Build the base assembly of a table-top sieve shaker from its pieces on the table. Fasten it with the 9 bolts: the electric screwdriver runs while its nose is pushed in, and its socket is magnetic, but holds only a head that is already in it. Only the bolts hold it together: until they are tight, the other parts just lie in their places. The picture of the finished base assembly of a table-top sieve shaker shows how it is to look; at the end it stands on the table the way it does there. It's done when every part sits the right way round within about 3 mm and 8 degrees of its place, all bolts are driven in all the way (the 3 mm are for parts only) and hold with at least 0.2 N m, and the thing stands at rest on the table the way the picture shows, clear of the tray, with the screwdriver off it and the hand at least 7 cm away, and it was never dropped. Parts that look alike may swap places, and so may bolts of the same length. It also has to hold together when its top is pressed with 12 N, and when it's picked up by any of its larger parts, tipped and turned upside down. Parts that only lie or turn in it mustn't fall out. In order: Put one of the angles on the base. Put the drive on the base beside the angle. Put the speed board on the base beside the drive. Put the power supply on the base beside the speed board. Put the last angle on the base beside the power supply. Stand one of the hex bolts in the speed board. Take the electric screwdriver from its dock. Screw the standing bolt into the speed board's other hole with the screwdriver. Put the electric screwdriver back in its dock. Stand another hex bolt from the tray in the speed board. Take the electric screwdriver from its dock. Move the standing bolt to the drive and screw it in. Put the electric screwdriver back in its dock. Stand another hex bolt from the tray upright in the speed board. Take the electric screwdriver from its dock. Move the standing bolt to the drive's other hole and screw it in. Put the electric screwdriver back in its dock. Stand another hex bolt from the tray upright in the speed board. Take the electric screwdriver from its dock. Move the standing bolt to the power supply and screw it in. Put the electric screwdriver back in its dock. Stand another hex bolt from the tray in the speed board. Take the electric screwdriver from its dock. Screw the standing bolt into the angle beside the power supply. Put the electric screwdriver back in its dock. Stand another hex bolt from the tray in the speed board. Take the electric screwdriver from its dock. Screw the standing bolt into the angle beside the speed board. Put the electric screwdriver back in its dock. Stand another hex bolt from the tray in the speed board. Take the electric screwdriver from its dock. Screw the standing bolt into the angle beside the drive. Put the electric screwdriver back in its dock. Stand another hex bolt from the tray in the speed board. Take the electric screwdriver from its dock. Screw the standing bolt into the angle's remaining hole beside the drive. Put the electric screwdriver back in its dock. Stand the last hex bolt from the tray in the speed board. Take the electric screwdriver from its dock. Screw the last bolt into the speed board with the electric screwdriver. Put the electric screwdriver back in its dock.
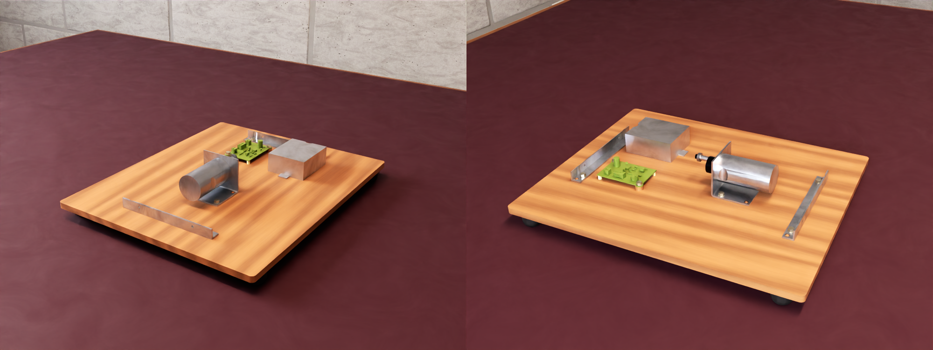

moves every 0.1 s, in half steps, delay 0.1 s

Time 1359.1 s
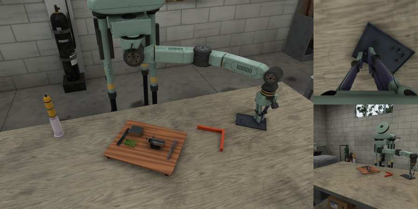C536 R632691483500600500401500484012e559628536

R500500500
hold
R500500500500500500497
hold
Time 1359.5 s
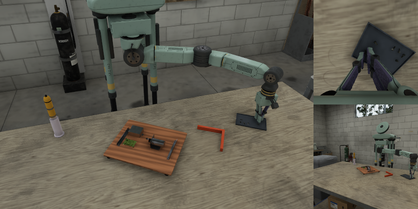C536 R632691483500600500401500484007e559628536

hold
hold
hold
hold
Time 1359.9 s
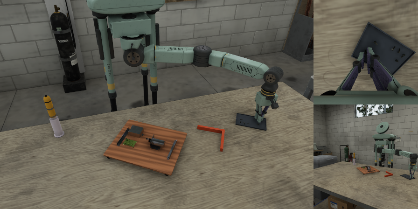C536 R632691483500600500401500484006e559628536

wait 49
R500498500
R500492500
R496480498500498500500
R492470493500496500500
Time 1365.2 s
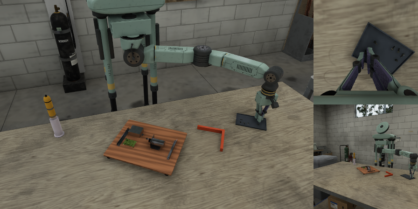C536 R632689483500600500401500483006e559627536

R481462488500494500500
R469458478500490500500
R454462468500486500500
R440472458500484500500
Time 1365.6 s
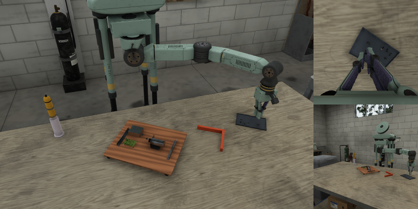C536 R623680477500600500403500475006e559623540

R425484448500484500500e500498521
R418494445499484503500
R415498443499484503500
R413500444501482502500
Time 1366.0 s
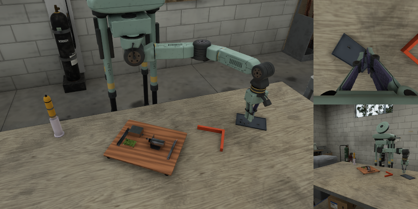C536 R608678467500600500407500464006e560622543

R415500443500482500500
R414502441498484501500
R413502439499484503500
R415500443499484503500
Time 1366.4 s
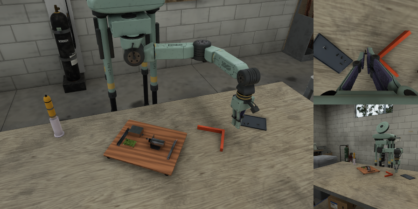C536 R589678454500600500412500453006e559622540

R418500448501484502500
R419500447500484500500
R418502445500484500500
R421502446498484501500
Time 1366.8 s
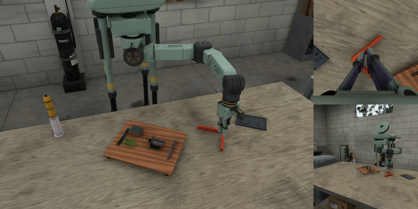C536 R570678443500600500419501442006e559622532

R418500445498484501500e494506453
R416498444501482502500
R414502441501482502500
R415504443498484501500
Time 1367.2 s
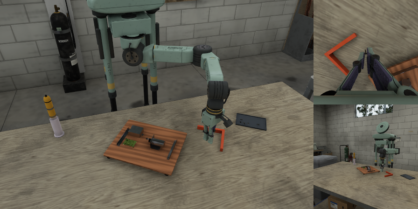C536 R552679431500600501427500432006e556622521

R415502443498484501500
R418500445500484500500
R418498445500484500500
R418500445500484500500
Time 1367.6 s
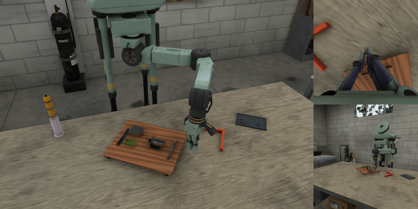C536 R534679419500600501436500423006e552621507

R414502441498484501500
R416504442498484501500
R419506442498484501500
R429510448500486500500e459510440
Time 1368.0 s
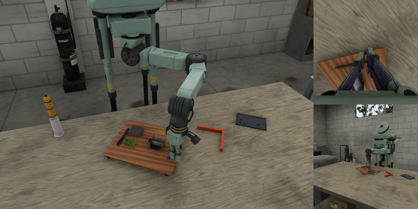C536 R515680407500600500446500416006e543621492

R442514459500490500500
R455514470499494498500
R476510482497496499500
R488508491
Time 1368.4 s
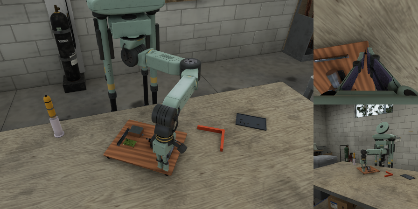C536 R505682400500600500451500413006e537623484

hold
R499502498
hold
hold
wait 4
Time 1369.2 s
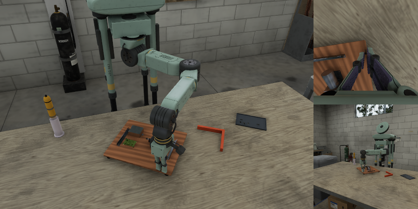C536 R505683399500600500451500413006e537624484

hold
hold
R500502500
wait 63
R502504499
R502508499500504500500
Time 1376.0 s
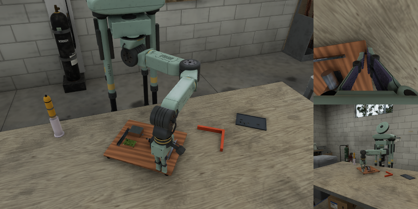C536 R505684399500600500451500413006e537624484

R500512500
R499510498
R500508500
R501506502
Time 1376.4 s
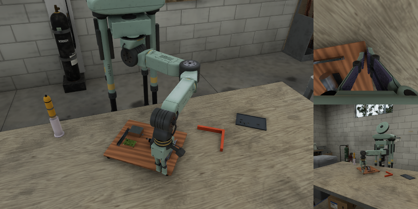C536 R505686399500600500449500414006e537625484

R503506501
R502504499
hold
R499502498500500500508
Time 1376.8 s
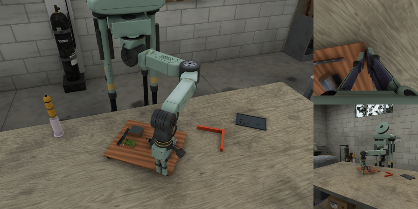C536 R505686399500600500449500414006e537625484

hold
hold
hold
hold
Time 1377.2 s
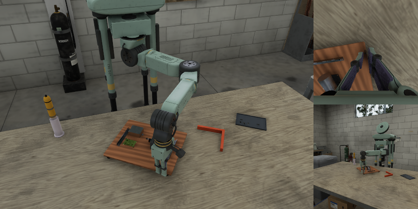C536 R505686399500600500449499414014e537625484

R501502502500494500500
R501498502502484499500
R501496502502478499500
R501496502500478500500
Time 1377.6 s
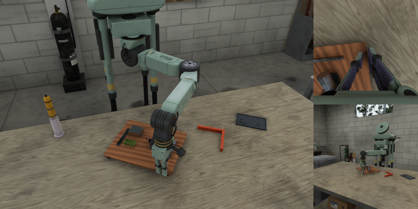C536 R505686399500600500460500408014e536625484

R503498501498484497500
R505498497498492492500
R507498496494498485500
R505498497493500479500
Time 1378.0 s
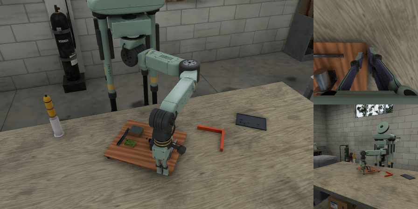C536 R506686399506600498465500406014e537623484

R505498497490500471500
R502498496488500467500
R502498496486500464500
R504500495486500464500
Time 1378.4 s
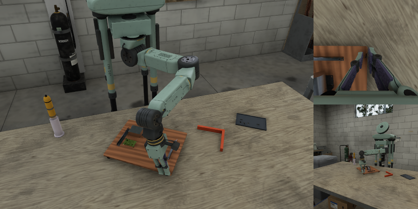C536 R507685398529595489466500406014e535618482

R502500499488500463500
R498500501488500463500
R494498501488502463500
R492500502486500464500
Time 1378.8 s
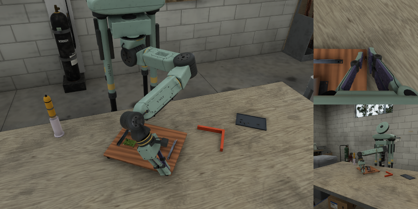C536 R507685398554582480465500406014e529614478

R492502502486500464500
R492504502488500463500
R494502501488500463500
R495502503486500464500
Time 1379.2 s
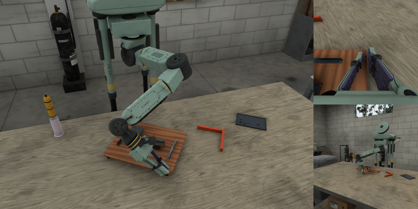C536 R505686398574562473465500406014e522613472

R495502503487500466500
R495502503490500471500
R497502502492500477500
R497502502495500482500
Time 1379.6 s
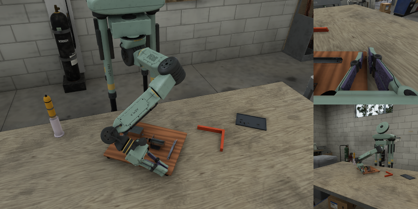C536 R505686399586540468465500406014e514615466

hold
hold
hold
hold
R500500500499500498500
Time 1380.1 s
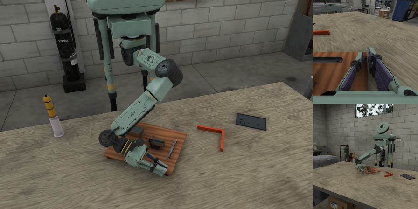C536 R504686399587538468465500406014e513616465

hold
hold
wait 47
R499502498
R499506498
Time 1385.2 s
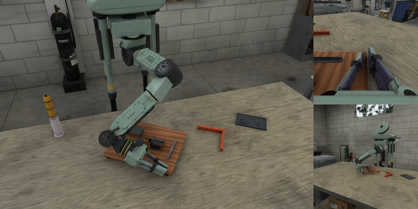C536 R504686399587537468465500406014e512616465

R499506498
hold
hold
R500502500500500500486
hold
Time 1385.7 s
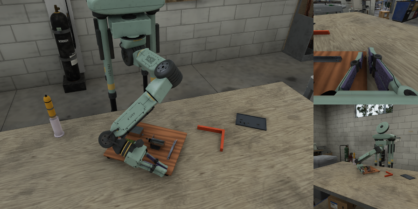C536 R504687399587537468465500406014e512617465

hold
hold
hold
hold
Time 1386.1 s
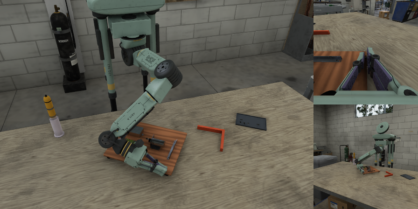C536 R504687399587537468465500406006e512617465

hold
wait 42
R500500500
R500498500
R500494500
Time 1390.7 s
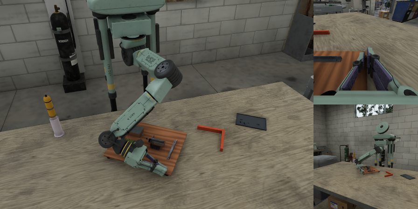C536 R504687399587537468465500406006e512617465

R500488500
R500484500501500502500
R499476503503500505500
R498468505504500511500
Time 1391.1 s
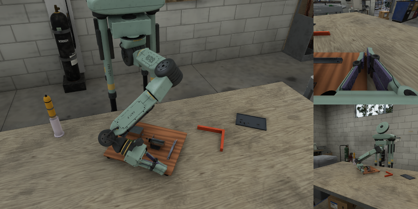C536 R504684399587538468465500406006e513614466

R493460508507500521500
R486458515513500534500
R478462526518500547500
R468470537523502556500
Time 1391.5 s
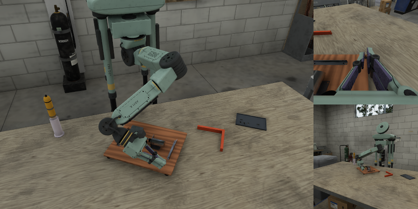C536 R501676402577557471464501407006e522607473

R457482545524502558500
R446492551523500561500
R440498557525500564500
R441500561527502563500
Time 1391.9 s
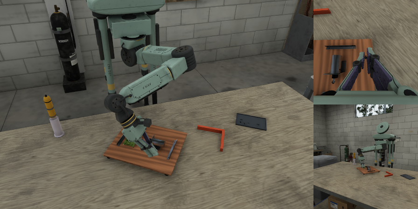C536 R490672414539591485463501407006e533609483

R441504561526502561500
R443508558525502557500
R451518551522502547500
R460526543516500537500
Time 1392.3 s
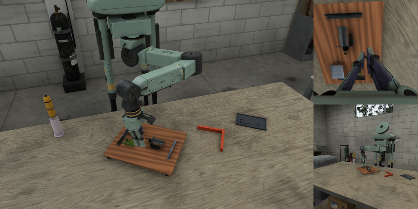C536 R478673426500600502460502408006e541620490

R470534533511500524500
R483536519507500512500e507542508
R492530509503500505500
R498518504
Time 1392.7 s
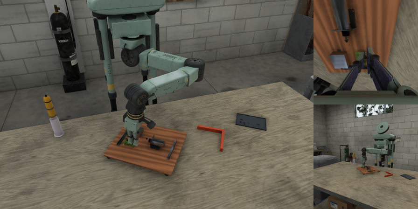C536 R474680431488599508460502408006e543628492

R501506502
hold
hold
hold
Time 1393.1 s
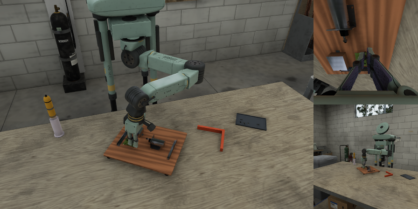C536 R474681431488599507460502408006e543629492

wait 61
R500502500
R500508500
R501512502
R503510501
